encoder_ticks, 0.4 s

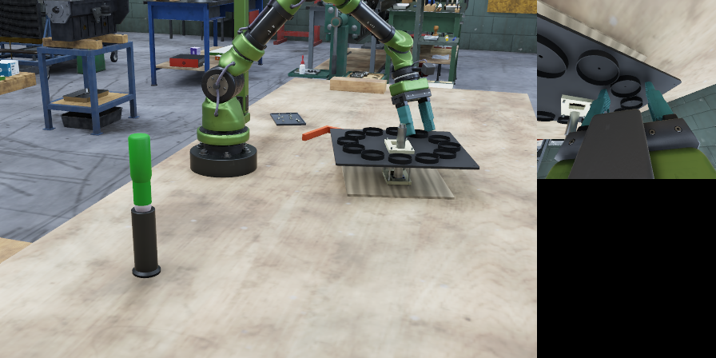R joints -3 35 35 97 -72 66 -99, 466 160 104, 34 -25 -91, 58 81 0, 65. Camera 563 -1418 504, -28 90 -33, 95 30 1
2019,2449,2449,3147,1234,2795,925,65

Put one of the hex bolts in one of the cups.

2020,2446,2450,3145,1237,2799,919,63
